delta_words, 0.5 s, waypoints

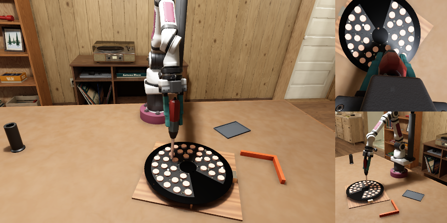R 36 340 592, 9 96 -27, -95 1 -30, 32. Camera 520, 2 46 89, 100 -4 0

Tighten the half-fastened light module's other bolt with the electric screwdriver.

R left 1 down 7 away 1 tipaway 1 tipleft 1 close 12
